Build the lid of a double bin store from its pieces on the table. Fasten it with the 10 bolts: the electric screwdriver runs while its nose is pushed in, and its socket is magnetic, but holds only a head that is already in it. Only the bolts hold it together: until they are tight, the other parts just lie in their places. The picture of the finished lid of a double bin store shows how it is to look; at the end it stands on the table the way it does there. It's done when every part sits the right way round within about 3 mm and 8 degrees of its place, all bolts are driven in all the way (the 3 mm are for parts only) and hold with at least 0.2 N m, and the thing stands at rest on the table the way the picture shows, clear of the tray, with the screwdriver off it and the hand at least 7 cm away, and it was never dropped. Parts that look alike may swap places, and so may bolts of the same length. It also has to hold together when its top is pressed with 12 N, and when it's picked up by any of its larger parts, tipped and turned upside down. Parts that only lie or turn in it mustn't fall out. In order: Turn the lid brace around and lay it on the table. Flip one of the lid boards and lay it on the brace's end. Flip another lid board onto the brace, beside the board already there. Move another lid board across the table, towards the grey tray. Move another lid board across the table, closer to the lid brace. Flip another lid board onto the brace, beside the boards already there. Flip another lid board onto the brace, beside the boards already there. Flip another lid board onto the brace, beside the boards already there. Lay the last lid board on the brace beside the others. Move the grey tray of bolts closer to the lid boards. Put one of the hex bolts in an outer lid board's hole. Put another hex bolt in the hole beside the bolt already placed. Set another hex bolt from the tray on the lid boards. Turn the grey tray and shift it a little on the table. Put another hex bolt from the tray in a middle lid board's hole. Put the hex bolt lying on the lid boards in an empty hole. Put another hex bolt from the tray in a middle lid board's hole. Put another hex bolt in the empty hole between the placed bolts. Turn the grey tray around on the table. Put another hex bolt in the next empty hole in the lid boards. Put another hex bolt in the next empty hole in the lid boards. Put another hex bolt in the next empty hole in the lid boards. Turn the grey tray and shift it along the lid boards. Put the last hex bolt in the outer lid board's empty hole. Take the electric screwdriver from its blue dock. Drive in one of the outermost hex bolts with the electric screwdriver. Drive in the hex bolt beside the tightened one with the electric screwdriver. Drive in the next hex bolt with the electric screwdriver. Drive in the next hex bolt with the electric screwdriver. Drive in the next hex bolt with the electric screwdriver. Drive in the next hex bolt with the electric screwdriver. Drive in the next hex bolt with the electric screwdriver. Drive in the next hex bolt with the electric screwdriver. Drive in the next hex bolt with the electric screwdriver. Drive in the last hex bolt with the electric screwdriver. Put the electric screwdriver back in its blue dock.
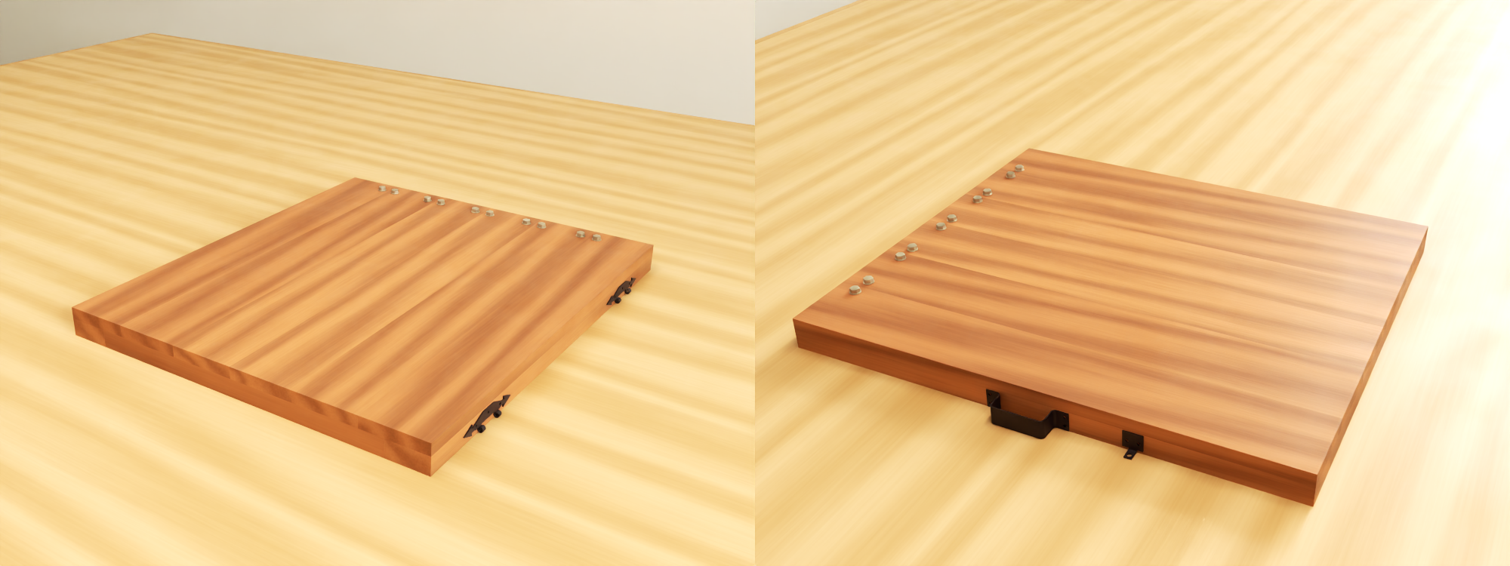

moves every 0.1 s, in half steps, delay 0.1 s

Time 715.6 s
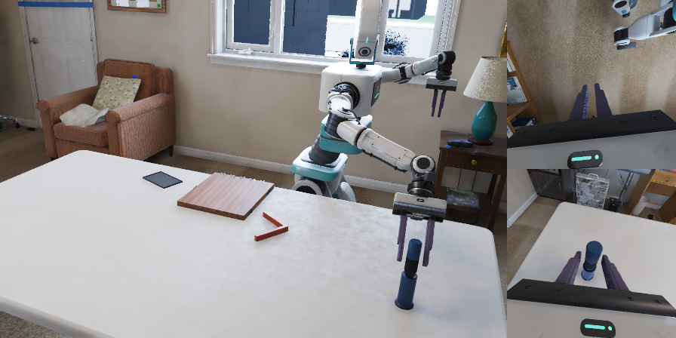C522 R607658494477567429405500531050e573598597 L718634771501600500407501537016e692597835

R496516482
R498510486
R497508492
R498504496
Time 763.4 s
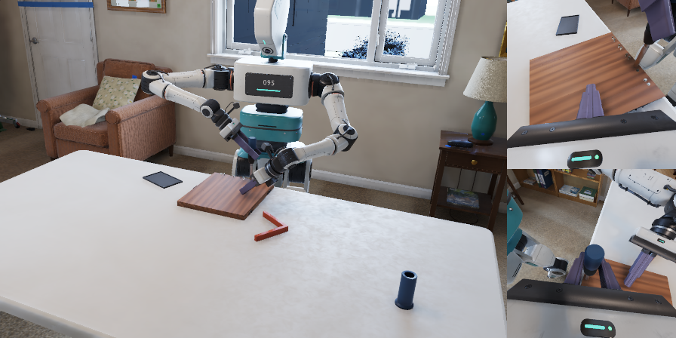C522 R511658681573567484479499402032e398596726 L496683649441569542558501581000e593632670

hold
hold
hold
hold
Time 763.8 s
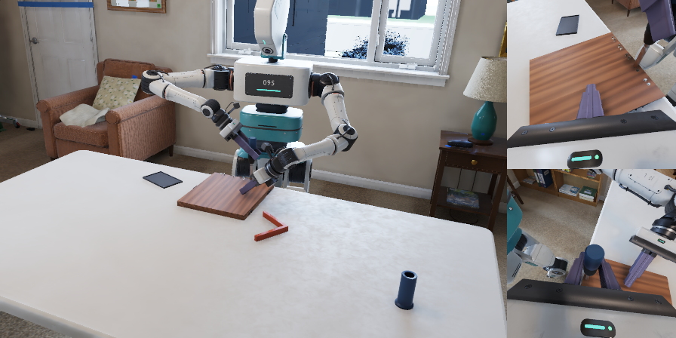C522 R511658681572567483479499402032e398596726 L496683649441569542558501581000e593632670

R500512500
hold
R500512500
hold
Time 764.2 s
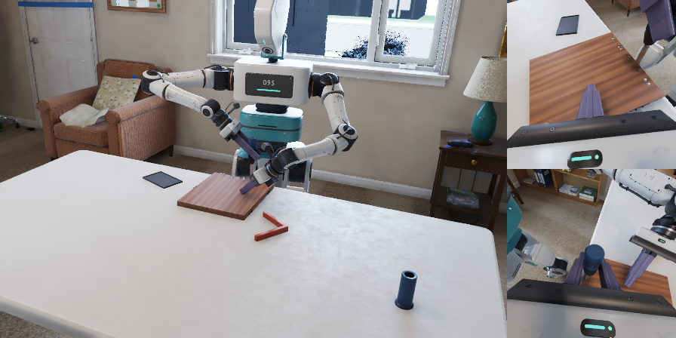C522 R511658681572567484479499402032e398596726 L496683649441569542558501581000e593632670

R498514501
hold
hold
hold
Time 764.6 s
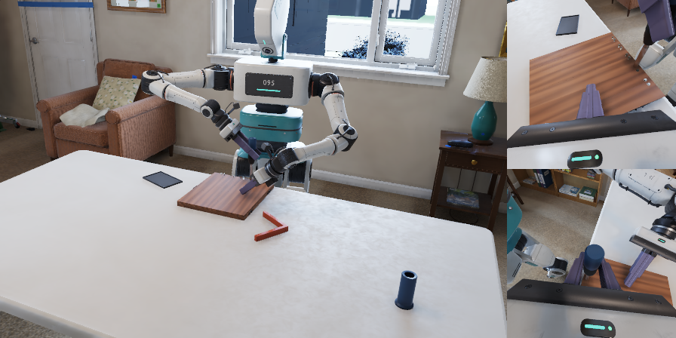C522 R511658681573567483479499402032e398596726 L496683649441569542558501581000e593632670

hold
hold
R498514501
hold
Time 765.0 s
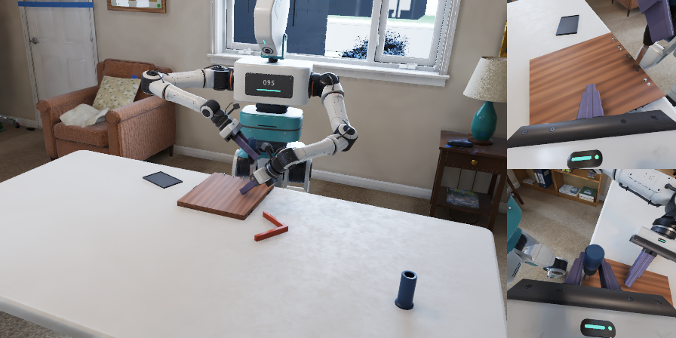C522 R511658681573567483479499402032e398596726 L496683649441569542558501581000e593632670

hold
R500514500
hold
R500514500
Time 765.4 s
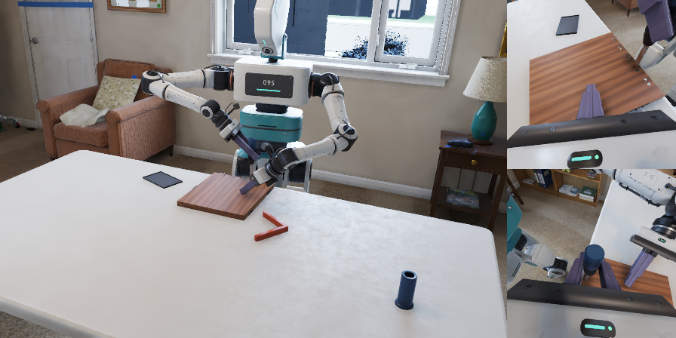C522 R511659681572567484479499402032e398596726 L496683650441569542558501581000e593632670

hold
hold
hold
hold
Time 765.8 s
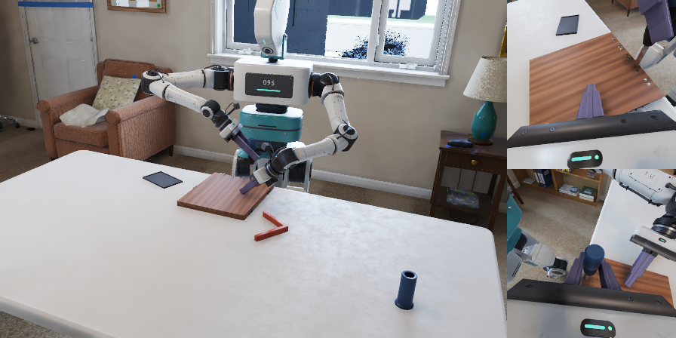C522 R511659681572567484479499402032e398596726 L496683650441569542558501581000e593632670

hold
hold
hold
hold
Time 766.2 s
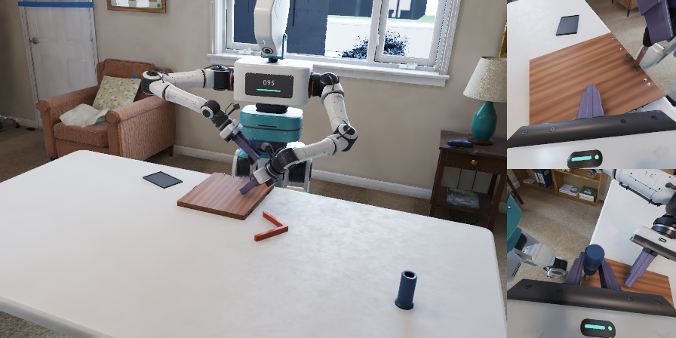C522 R511659681572567484479499402032e398596726 L496683649441569542558501581000e593632670

hold
hold
hold
hold
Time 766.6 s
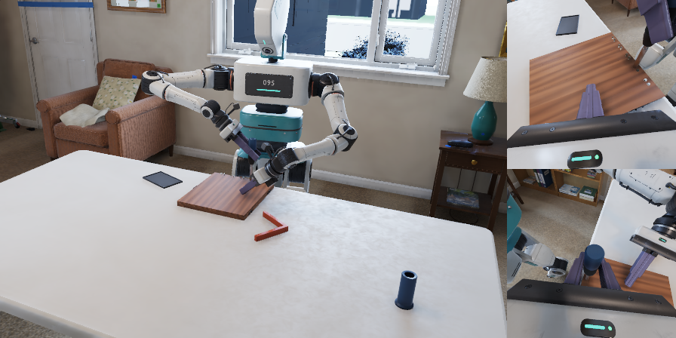C522 R511659681572567484479499402032e398596726 L496683649441569542558501581000e593632670

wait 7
R498504501
R498494501
R498482501
R499474503
R495472504
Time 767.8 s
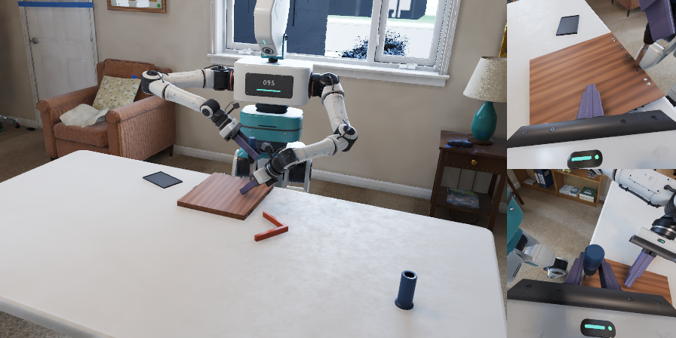C522 R511657681573567484479499402032e397596726 L496683649441569542558501581000e593632670

R489486504
R479496508
R471502513
R473504512
